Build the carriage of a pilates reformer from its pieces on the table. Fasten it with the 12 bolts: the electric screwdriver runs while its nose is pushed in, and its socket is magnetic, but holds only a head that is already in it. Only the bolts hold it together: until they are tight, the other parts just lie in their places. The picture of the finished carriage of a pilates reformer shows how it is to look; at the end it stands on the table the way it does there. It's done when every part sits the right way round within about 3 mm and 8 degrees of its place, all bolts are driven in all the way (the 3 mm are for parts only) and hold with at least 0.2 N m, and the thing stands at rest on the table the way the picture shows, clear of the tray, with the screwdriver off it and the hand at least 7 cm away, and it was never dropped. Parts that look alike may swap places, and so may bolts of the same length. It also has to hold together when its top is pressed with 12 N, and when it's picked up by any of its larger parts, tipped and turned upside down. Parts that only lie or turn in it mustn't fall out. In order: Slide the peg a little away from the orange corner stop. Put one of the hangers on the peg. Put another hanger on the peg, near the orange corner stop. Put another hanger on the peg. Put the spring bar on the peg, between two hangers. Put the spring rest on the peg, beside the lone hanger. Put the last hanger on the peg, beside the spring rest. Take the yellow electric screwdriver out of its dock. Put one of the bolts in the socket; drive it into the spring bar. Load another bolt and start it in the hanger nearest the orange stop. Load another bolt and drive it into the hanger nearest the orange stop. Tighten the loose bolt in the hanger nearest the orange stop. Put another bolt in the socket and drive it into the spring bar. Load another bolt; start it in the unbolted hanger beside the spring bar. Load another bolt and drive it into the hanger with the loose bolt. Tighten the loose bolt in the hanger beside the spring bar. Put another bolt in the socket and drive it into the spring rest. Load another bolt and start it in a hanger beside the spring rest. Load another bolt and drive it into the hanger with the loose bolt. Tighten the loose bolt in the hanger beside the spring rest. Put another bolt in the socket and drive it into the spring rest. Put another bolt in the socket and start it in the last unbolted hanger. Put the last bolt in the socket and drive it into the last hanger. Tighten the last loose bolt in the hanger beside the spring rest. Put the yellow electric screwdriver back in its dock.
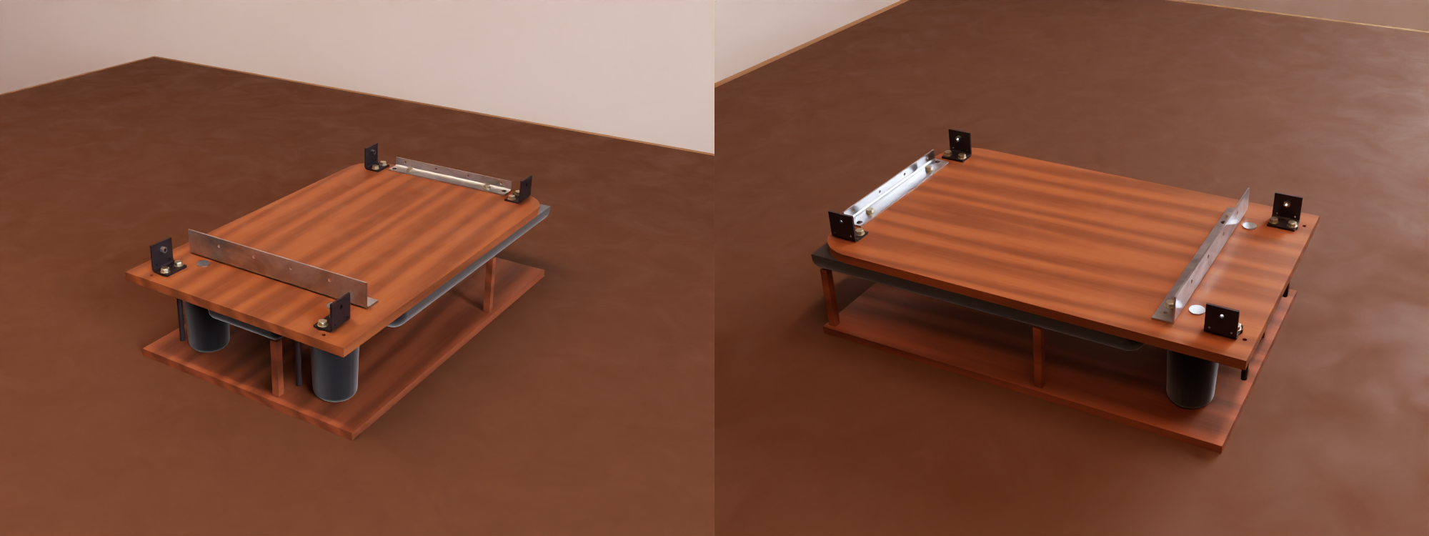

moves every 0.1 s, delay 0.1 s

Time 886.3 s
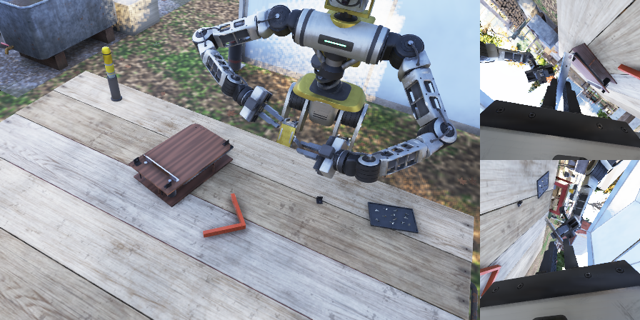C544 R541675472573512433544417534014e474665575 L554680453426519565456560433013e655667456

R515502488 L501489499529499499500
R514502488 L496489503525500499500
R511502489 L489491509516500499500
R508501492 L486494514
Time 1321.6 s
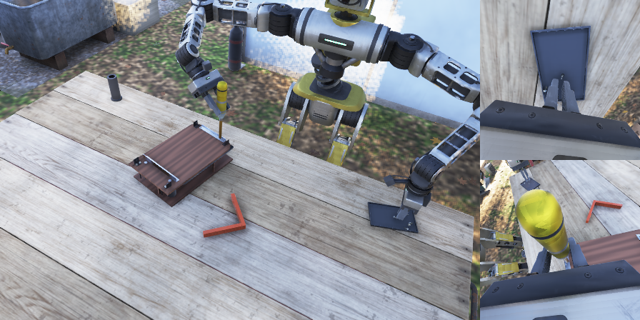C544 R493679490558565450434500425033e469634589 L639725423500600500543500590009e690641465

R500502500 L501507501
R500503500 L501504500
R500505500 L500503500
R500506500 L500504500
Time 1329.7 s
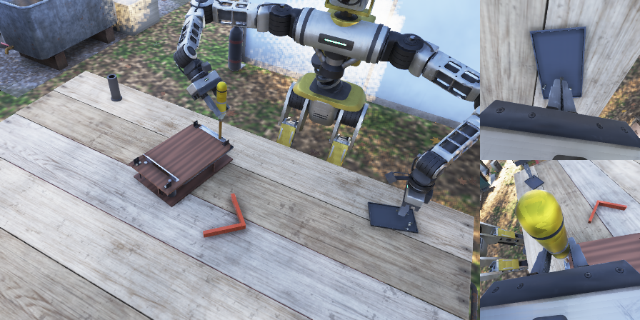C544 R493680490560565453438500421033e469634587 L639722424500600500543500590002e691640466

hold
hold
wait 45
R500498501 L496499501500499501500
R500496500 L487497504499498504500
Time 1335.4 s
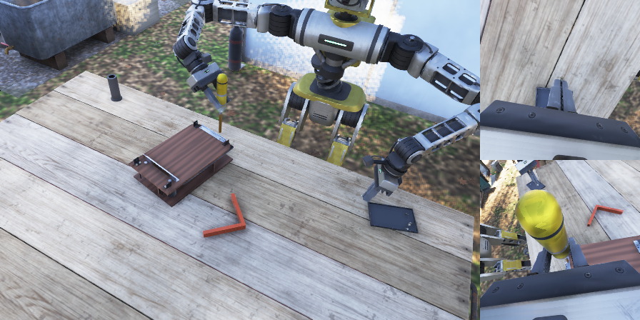C544 R494672490560565453437501422033e469633588 L605715434468595497522510597002e686641462

R517493479503510495500 L458490512502493512500
R526493468505514492500 L458490512502493513500
R531491462505518490500 L457488511503494513500
R532492461505519490500 L456489512503494513500
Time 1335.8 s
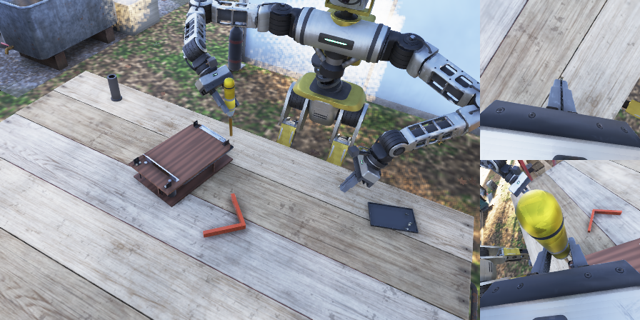C544 R504669477556562445424513437033e467633579 L586710439451587497510509599002e681643459

R531492461505518489500e497495468 L455489512503493513500
R531490461504518488500 L456488513503494513500e482512492
R531489462504518488500e500489464 L457487512504494513500
R531488463504518488500 L458487513504494512500e480515494
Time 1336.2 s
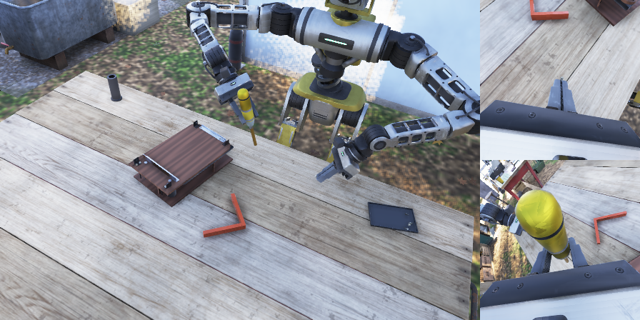C544 R518666460550557435413532461033e467631564 L566705444435576496499505600002e672647455

R532487463503517488500e506481460 L463487512503495511500
R531493466503516487500 L473493510503496509500
R527495471501514489500e508497466 L482493506502498506500
R520505485500508494500 L491495504501499503500
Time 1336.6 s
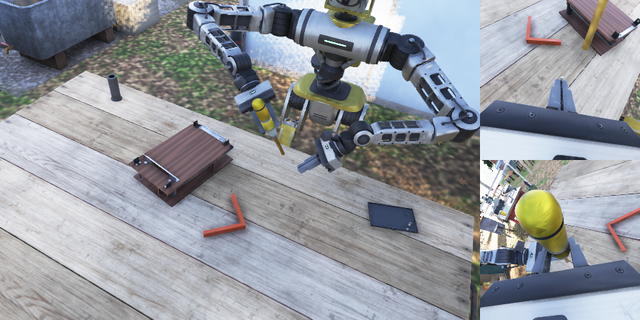C544 R532662446544552427414549483033e470626547 L554700448426567495493500600002e666652454

R513512496 L497497502
R508512500
R505507500 L500499500
R503505501
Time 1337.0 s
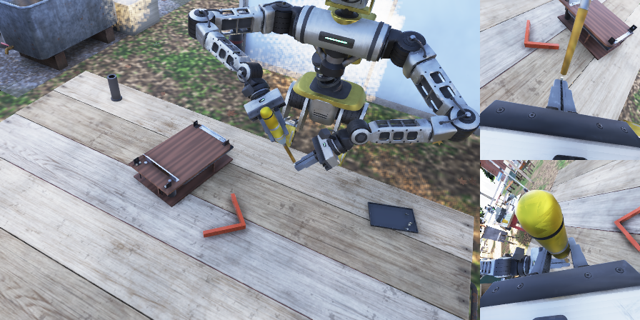C544 R536667445543551425415550485033e471630544 L553700449426567494492500600002e665652454

R502502501
R501500501
hold
hold
hold
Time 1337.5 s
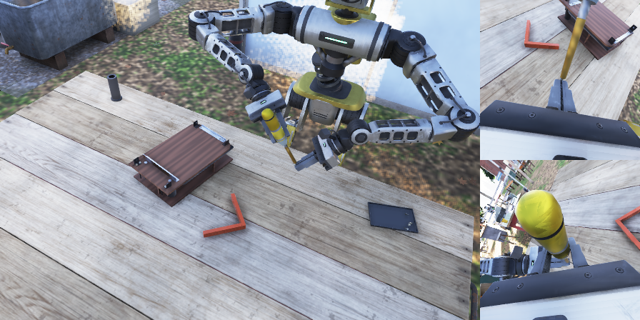C544 R537668445543551425415550485033e471631544 L553700448426567494492500600002e665652454

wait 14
L500499500
L501498500
L501496501
L501496501
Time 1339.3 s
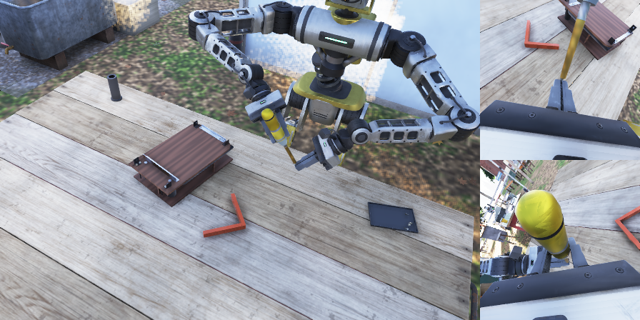C544 R537668445543551425415550485033e471631544 L553699448426567494492500600002e665652454

L500497500
L500497500
L499497500
L499497500
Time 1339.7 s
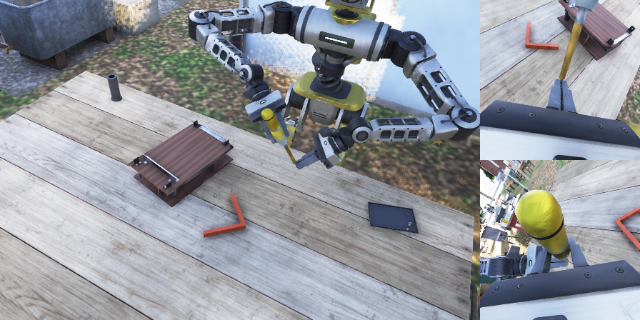C544 R537668445543551425415550485033e471631544 L553698449426567494492500600002e666651454

L498496500
L496495500
L495493500
L495492500
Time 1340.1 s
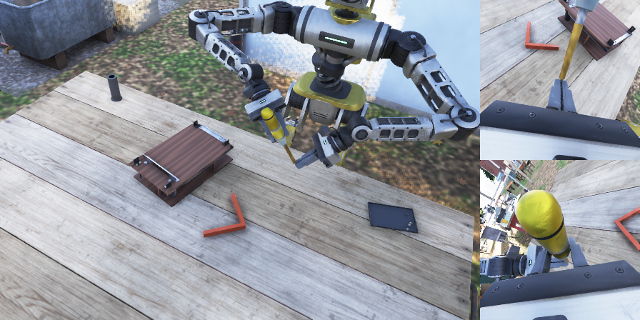C544 R536667445543551425415550485033e471630544 L552697448427568494492500600002e665651453

L495492500
L495492500
hold
L496494501
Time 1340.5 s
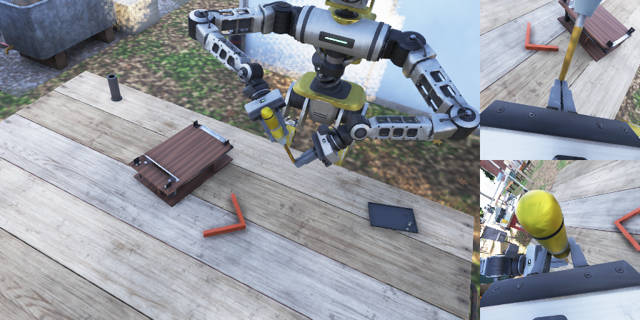C544 R536667445543550425414550485033e471630544 L552696448427568494492500600002e664650453

L497496500
R502503500501500500500 L499499500
R503503500 L501500500
L502501500
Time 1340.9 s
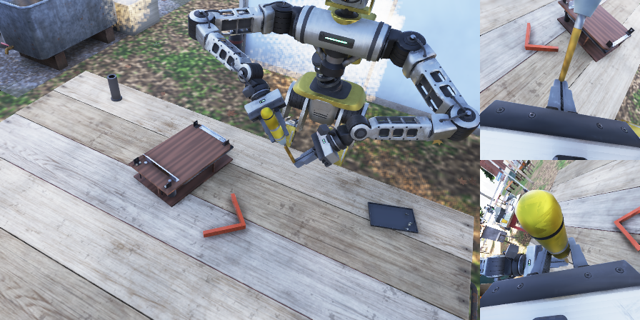C544 R536667445542551425414550485033e471630544 L552696448426567494492500600002e664651453

L501501500
hold
L500499500
hold
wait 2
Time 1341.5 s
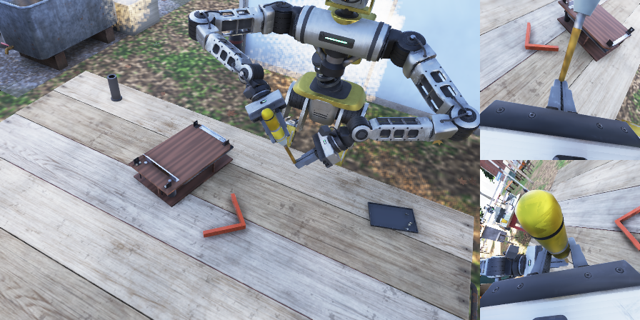C544 R536667445543551425415550485033e471630544 L552697448426567494492500600002e665651453

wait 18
L499500500500500501514
L499500500500500501507
L500500501500500500500
hold
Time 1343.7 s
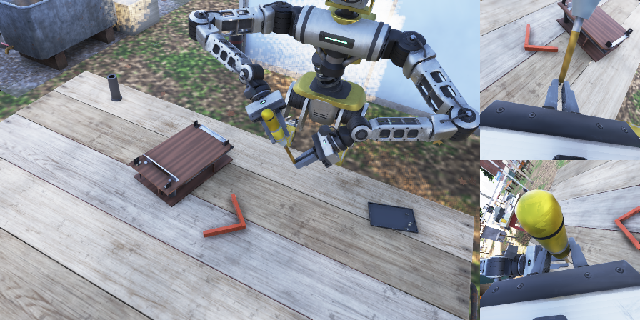C544 R537668445542551425414550486033e471631544 L552697449426566494493500600010e665651453

hold
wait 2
L503499500
L506496500
L507494500
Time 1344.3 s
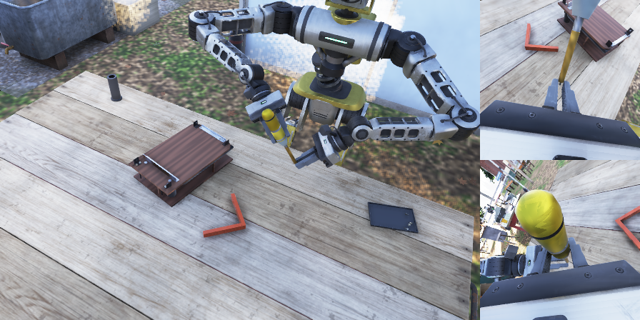C544 R537668445543551425415551485033e471631544 L553696449426567494492500600010e666651454

R498500501 L507494500
R493499507500497503500 L513497499499501498500
R487498514499493506500 L521502496499502495500
R479499521497490509500 L531506493498503492500
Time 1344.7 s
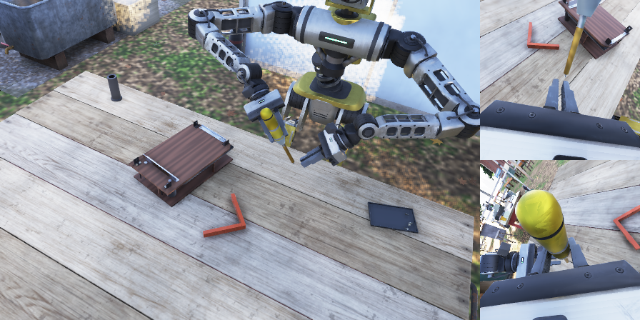C544 R535668447544552427414548483033e470630545 L558695448427568494493501600008e669649454

R473501525497488511500 L538509490497503489500
R470501528496485512500 L544511489497504488500
R468499532496483513500 L547512489497505487500e524485510
R466498534495483512500 L550512490498505487505
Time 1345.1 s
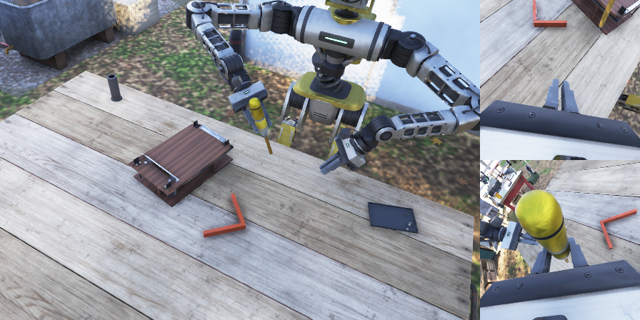C544 R521668460549557434413529460033e467629563 L578700443441580495500506600008e681642459

R465497534495482512500 L552510490498505487500
R465497534495482512500 L553510489498506487497
R466498535494482511500e502499530 L552511488498506486500
R468501533494483510500 L551512488498505486500
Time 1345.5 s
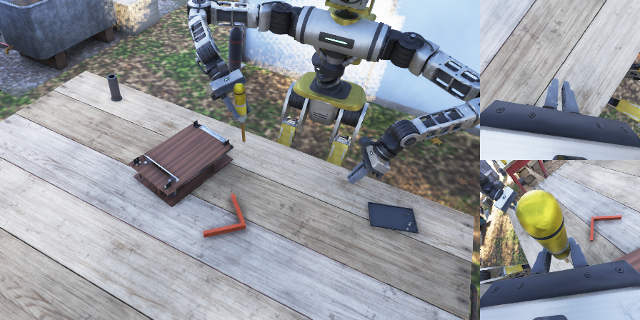C544 R505667475555561443423510436033e467631578 L601704439458591497510508599009e690638466

R471505527495485509500 L550513488498505487500
R480511519497489506500 L551514488499506487500
R491515509499495503500 L551512488500506486500
R498516503 L551510488500506486505
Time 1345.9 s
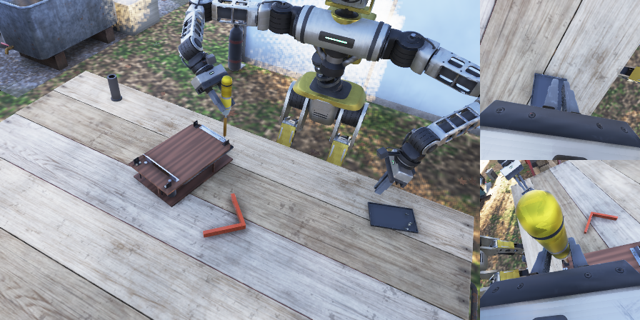C544 R497671483558564449434500425033e468632583 L623710434476597498520507598009e696636471

R501512501 L551508488499506487500
R501507501 L549509488500506487500
R500504501 L547513488500506487497
R500502500 L537519491500505490500
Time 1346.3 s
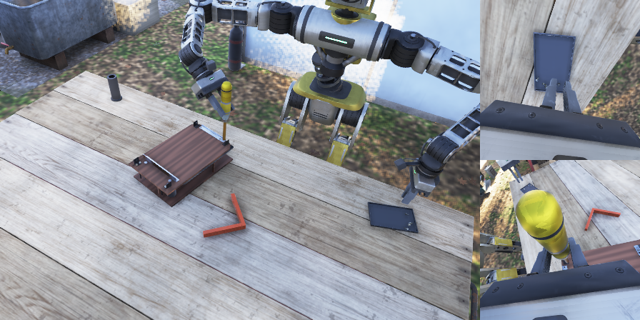C544 R497676484558564449434500425033e468632583 L645714429496600500530502595013e699635474

L519524495
L505523498
L500517500
L500510500
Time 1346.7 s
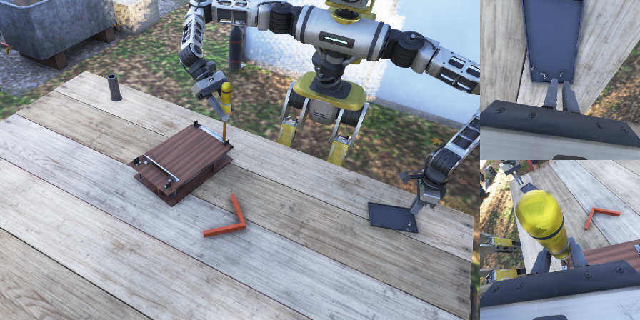C544 R497676483558564449434500425033e468633583 L650724428499600500532500595011e698638473

L500505500
L500503500
hold
L500500500
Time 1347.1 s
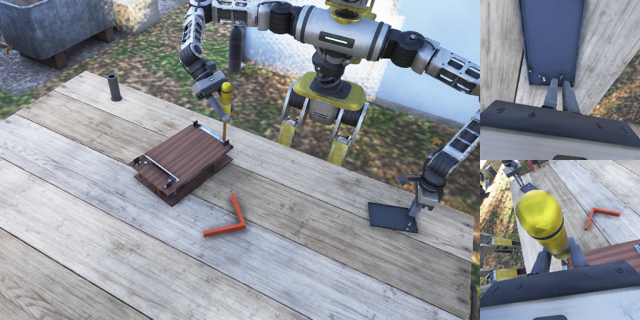C544 R497676483558564449434500425033e468633583 L650725428499600500532500595011e697638473

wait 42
R500501500
R500503500
R500504500
R500503500
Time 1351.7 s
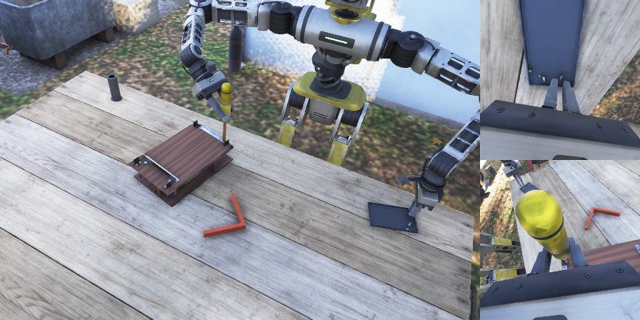C544 R497677483558564449434500425033e468633583 L650725428499600500532500595011e697638473

R500502501
R500501501
hold
R499501500
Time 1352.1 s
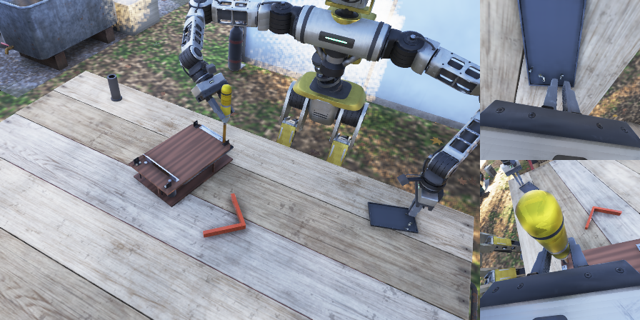C544 R497678484558564449434500425033e468633583 L650725428499600500532500595011e697638473

R500501500
hold
hold
R500501500
